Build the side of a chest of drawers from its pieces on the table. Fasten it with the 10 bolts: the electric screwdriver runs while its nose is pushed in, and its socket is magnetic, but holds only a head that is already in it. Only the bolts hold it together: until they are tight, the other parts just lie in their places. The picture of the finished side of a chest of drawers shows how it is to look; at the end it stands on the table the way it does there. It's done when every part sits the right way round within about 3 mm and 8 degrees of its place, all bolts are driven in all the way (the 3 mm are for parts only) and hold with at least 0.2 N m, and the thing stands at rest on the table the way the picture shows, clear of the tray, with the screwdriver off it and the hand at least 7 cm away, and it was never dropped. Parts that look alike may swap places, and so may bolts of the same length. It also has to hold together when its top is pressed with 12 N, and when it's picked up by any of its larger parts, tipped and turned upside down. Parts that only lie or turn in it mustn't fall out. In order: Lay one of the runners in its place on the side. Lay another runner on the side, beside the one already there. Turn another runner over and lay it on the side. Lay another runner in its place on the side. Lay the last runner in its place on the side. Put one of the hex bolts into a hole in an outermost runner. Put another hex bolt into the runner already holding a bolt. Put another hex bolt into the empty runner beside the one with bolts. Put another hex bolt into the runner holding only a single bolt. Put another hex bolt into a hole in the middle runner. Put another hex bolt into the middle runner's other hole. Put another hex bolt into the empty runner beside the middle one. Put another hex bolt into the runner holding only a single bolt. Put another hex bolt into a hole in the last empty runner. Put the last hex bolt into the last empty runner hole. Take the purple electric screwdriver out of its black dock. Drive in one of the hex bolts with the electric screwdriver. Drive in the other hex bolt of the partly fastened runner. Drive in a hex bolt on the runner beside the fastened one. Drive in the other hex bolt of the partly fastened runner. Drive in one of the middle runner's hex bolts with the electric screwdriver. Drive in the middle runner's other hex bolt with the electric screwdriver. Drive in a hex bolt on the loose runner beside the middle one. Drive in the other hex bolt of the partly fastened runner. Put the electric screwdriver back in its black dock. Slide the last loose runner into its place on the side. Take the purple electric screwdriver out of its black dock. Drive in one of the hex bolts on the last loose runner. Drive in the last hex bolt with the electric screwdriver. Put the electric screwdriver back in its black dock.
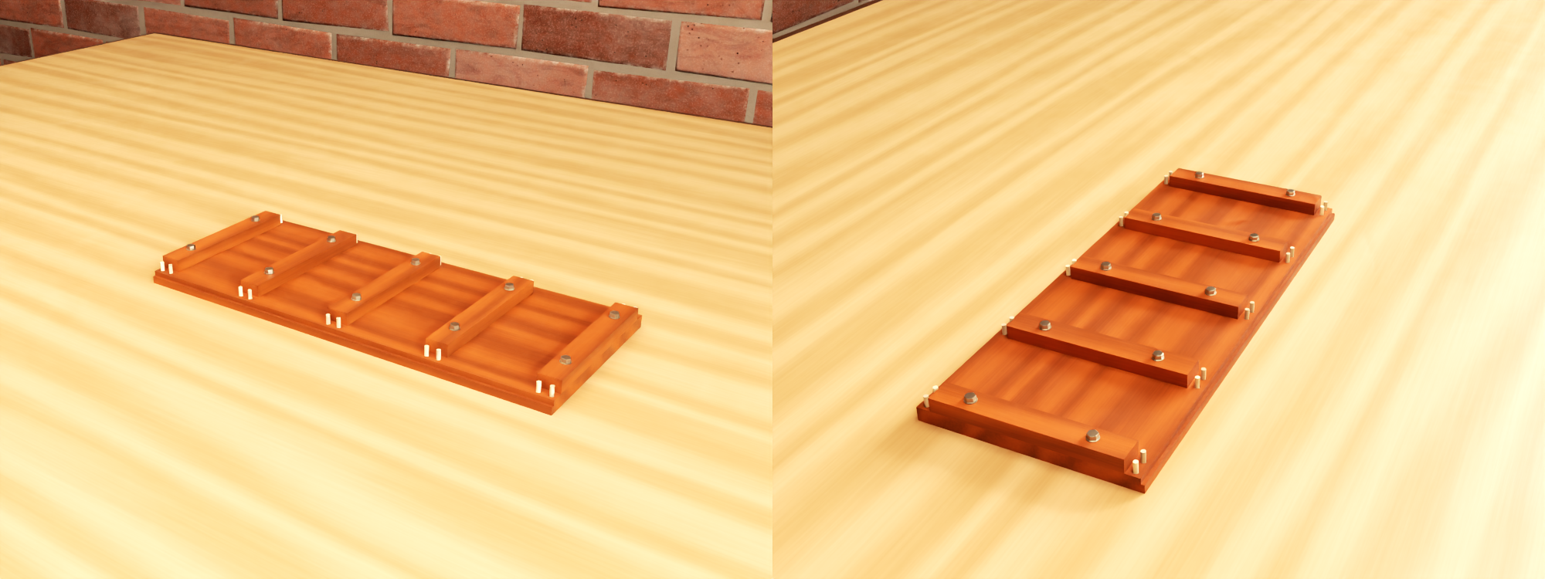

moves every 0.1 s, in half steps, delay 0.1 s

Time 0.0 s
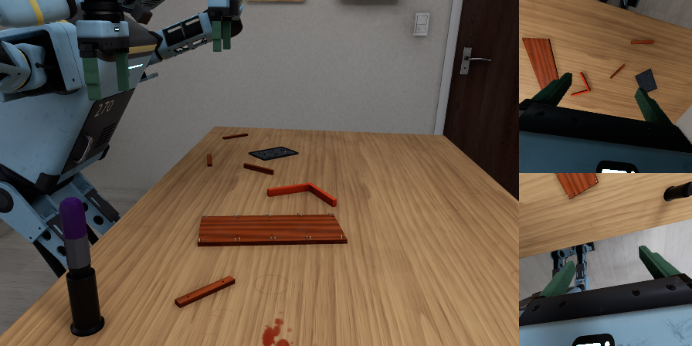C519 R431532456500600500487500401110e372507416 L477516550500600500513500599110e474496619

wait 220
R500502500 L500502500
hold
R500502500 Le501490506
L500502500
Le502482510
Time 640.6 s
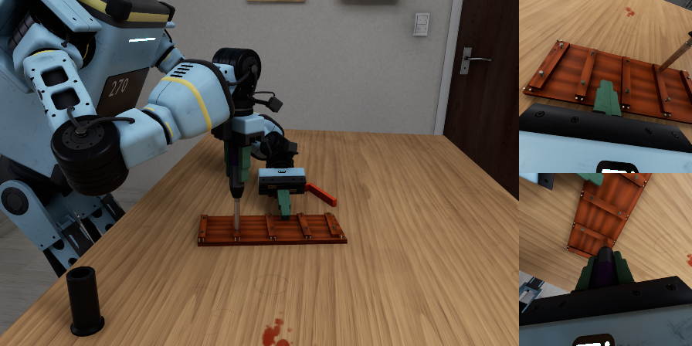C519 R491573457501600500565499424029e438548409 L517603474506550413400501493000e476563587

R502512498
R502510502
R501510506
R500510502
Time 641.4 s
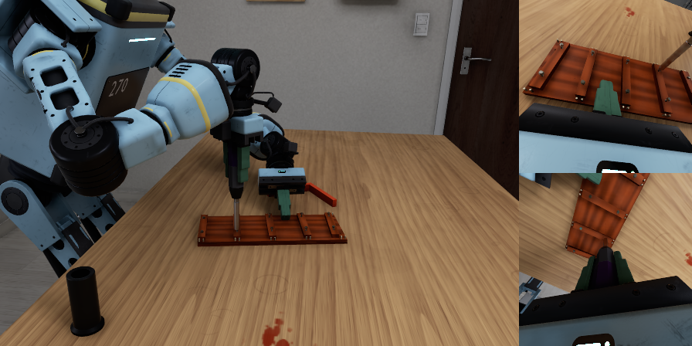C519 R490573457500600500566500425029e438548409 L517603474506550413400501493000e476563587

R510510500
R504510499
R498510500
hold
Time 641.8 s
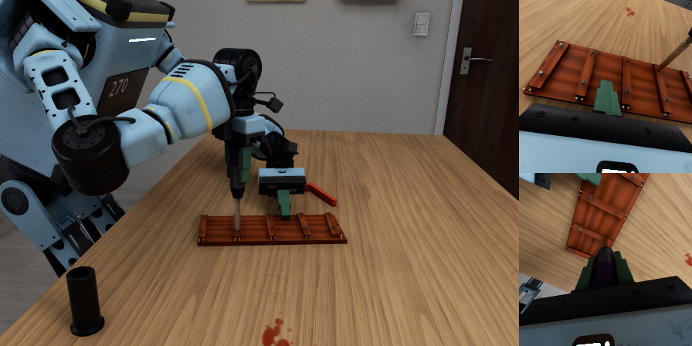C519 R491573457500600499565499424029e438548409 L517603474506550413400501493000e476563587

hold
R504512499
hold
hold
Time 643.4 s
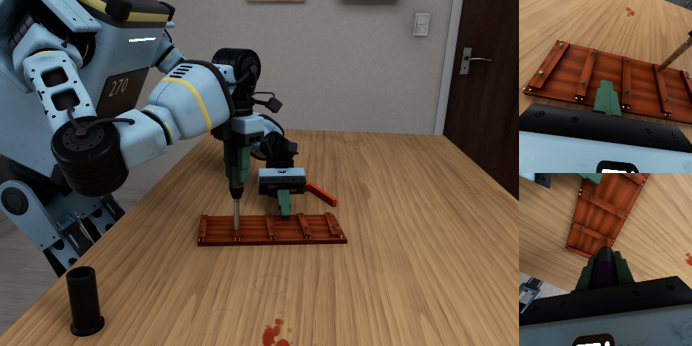C519 R490573457500600500566500424029e438548409 L517603474506550413400501493000e476563587

hold
hold
hold
hold
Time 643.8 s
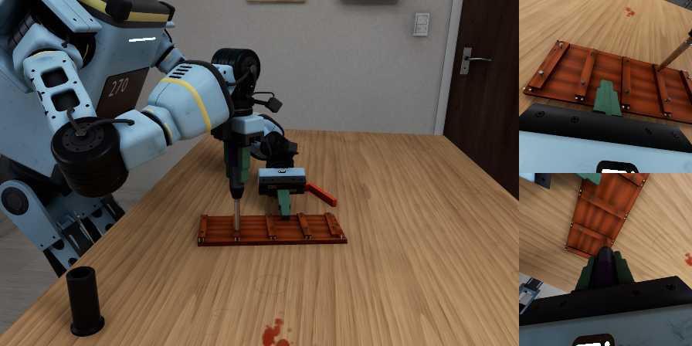C519 R490573457500600499565500424029e438548409 L517603474506550413400501493000e476563587

hold
hold
hold
hold
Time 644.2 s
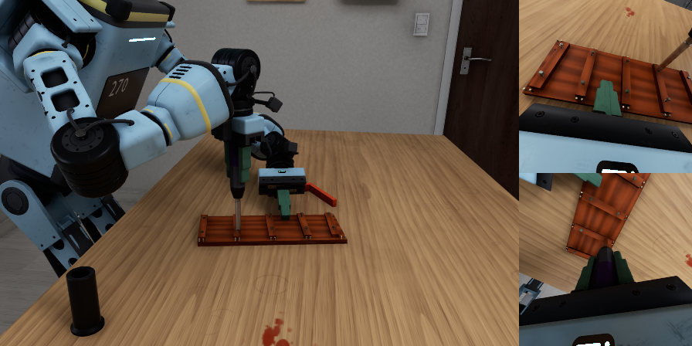C519 R491573456501600499565499424029e438548409 L517603474506550413400501493000e476563587

hold
hold
hold
hold
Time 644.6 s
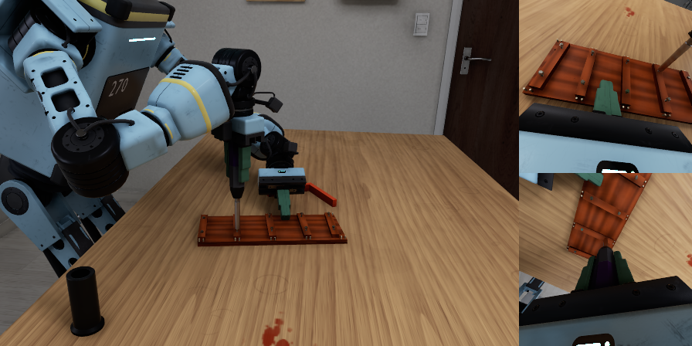C519 R491573457501600500565499424029e438549409 L517603474506550413400501493000e476563587

hold
hold
hold
hold
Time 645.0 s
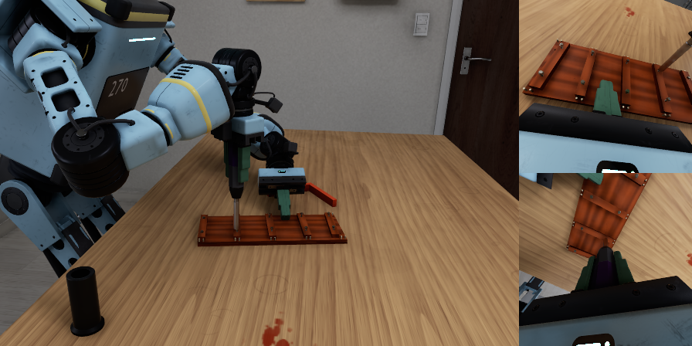C519 R491573457501600501565500424029e438549409 L517603474506550413400501493000e476563587

hold
hold
hold
hold
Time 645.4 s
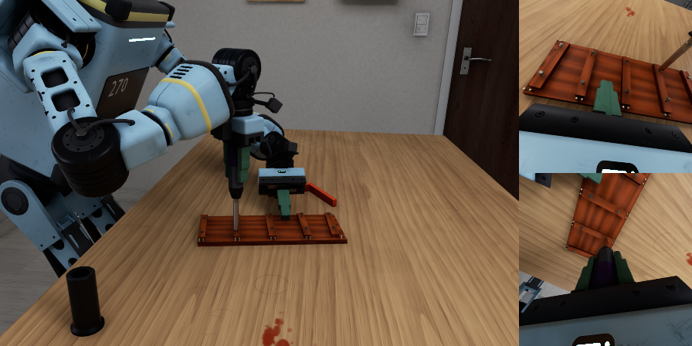C519 R490573457500600500566500424029e438549409 L517603474506550413400501493000e476563587

hold
hold
hold
hold
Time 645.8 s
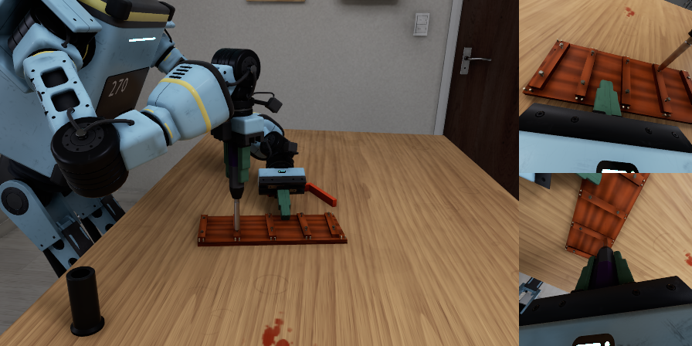C519 R490573457500600500566500424029e438548409 L517603474506550413400501493000e476563587

hold
hold
hold
hold
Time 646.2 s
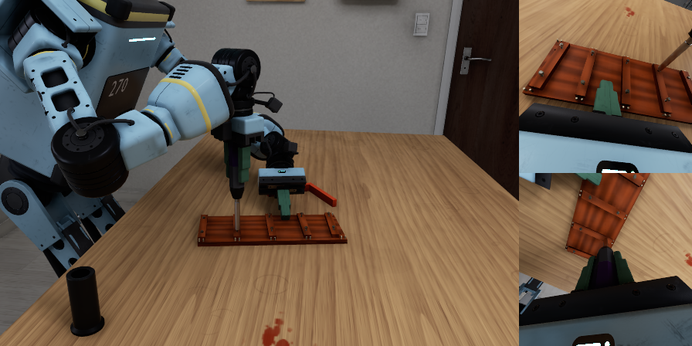C519 R490573457500600499565500424029e438548409 L517603474506550413400501493000e476563587

hold
hold
hold
hold
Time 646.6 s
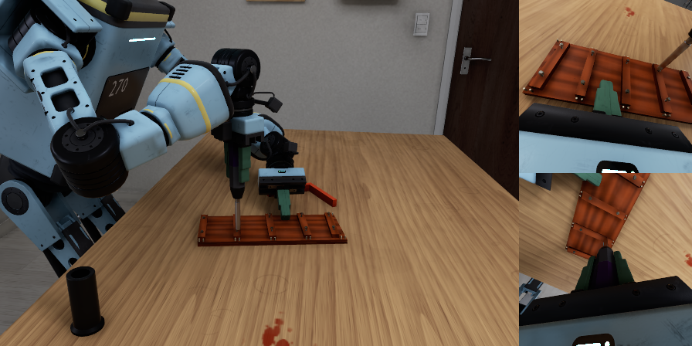C519 R491573457500600499565499424029e438548409 L517603474506550413400501493000e476563587

hold
hold
hold
hold
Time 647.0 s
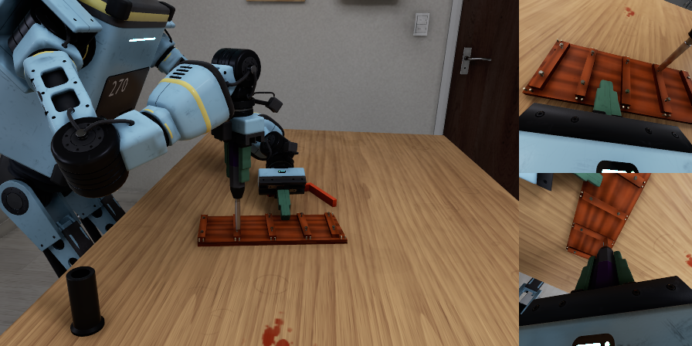C519 R491573457501600500565499424029e438549409 L517603474506550413400501493000e476563587

hold
hold
hold
hold
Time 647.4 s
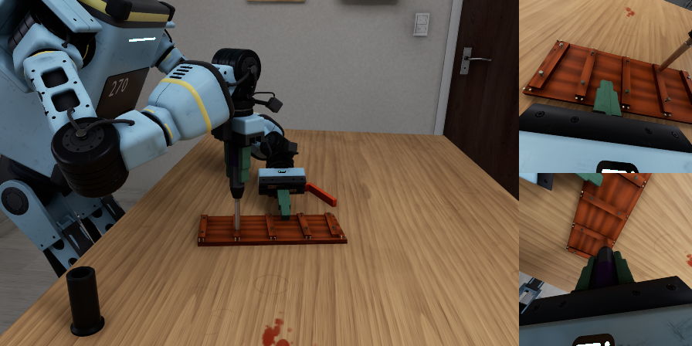C519 R491573457501600500565499424029e438549409 L517603474506550413400501493000e476563587

hold
hold
hold
hold
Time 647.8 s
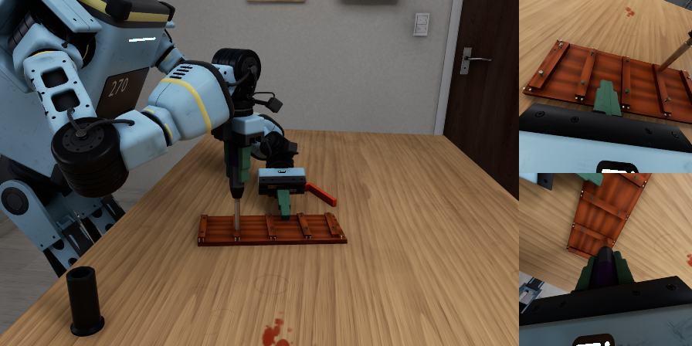C519 R491573457501600500565499424029e438549409 L517603474506550413400501493000e476563587

hold
hold
hold
hold
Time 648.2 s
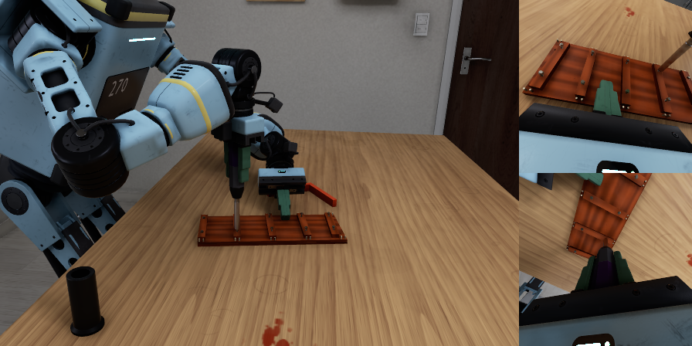C519 R491573457501600500565500424029e438549409 L517603474506550413400501493000e476563587

hold
hold
hold
hold
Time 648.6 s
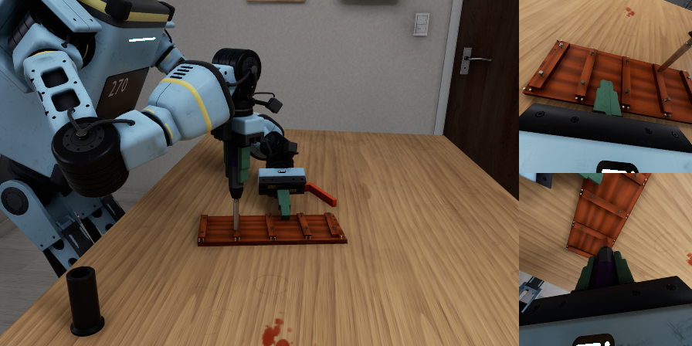C519 R491573457501600501565500424029e438549409 L517603474506550413400501493000e476563587

R502506498
R500502500e501488492
R502500500
R502498498e498484488
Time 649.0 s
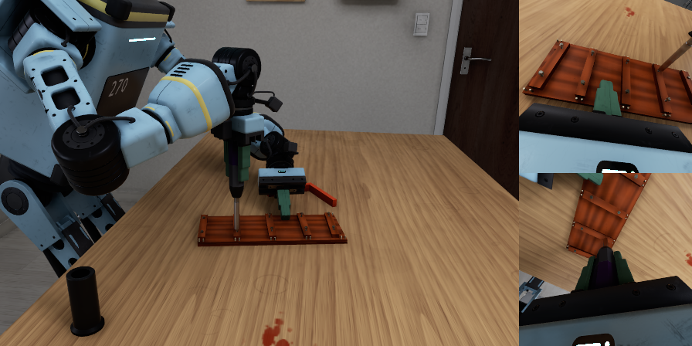C519 R491573457501600500566500424029e438547408 L517603474506550413400501493000e476563587

R502498498
R502492498e502482489
R502486500e504476489
R502482500500496500500
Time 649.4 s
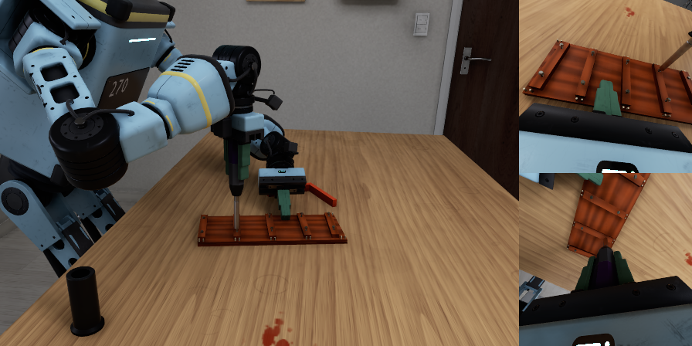C519 R491571457500600500565500424029e439543406 L518603474506550413400501493000e476563587

R504484501500484500500e506472489
R505488503500470500500e507462485
R505492505500452500500e507452483
R505494507500442500500e507448485
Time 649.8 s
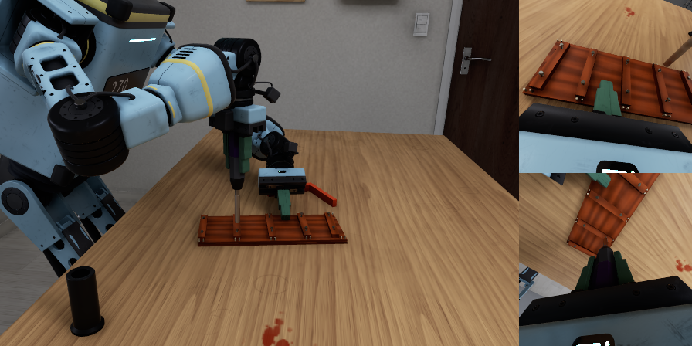C519 R491568458500600500580500441029e440535404 L518603474506550413400501493000e476563587

R505496505502448500500e506456489
R505498503502460502500e505470493
R502502502500478502500
R504504501
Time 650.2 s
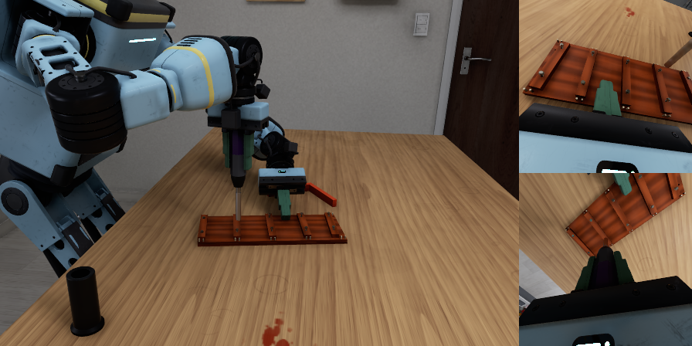C519 R491568459500600500594500467029e441529402 L518603474506550413400501493000e476563588

hold
hold
hold
hold
hold
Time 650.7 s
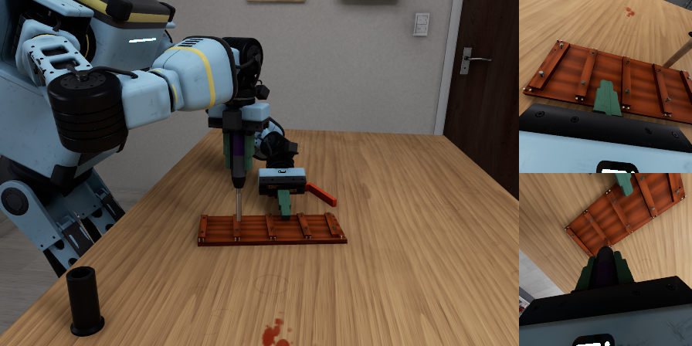C519 R491568459500600500594500467029e441529402 L518603474506550413400501493000e476563588

hold
hold
hold
hold
hold
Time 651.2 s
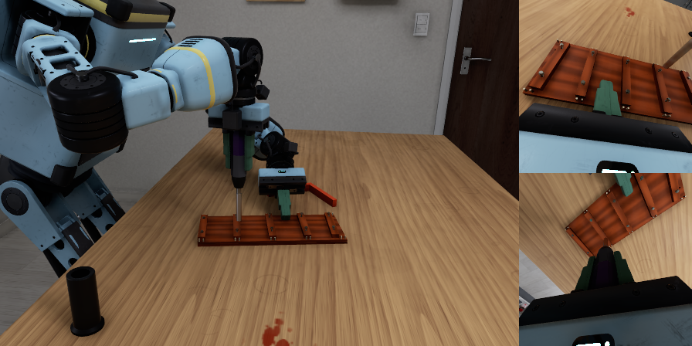C519 R491568459500600500594500467029e441529402 L518603474506550413400501493000e476563588

hold
hold
hold
hold
hold
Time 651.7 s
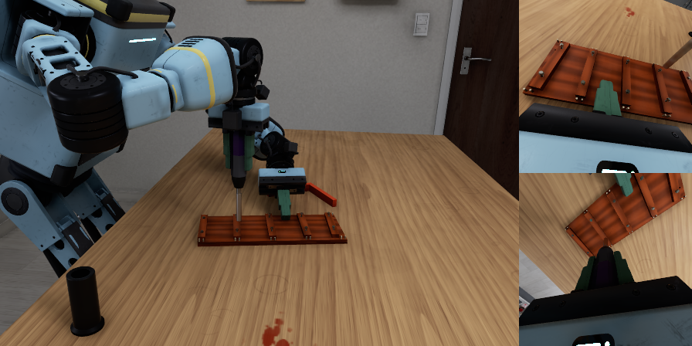C519 R491568459500600500594500467029e441529402 L518603474506550413400501493000e476563588

hold
hold
hold
hold
hold
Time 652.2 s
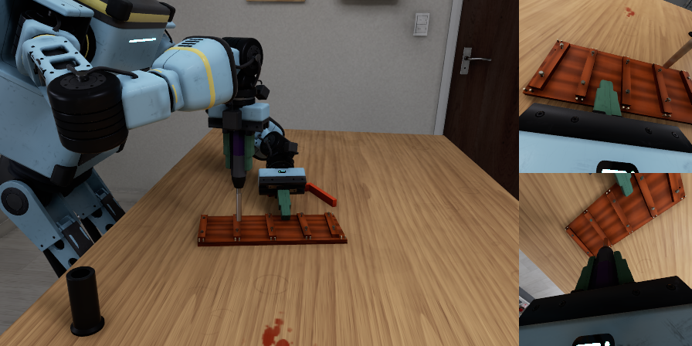C519 R491568459500600500594500467029e441529402 L518603474506550413400501493000e476563588

hold
hold
hold
hold
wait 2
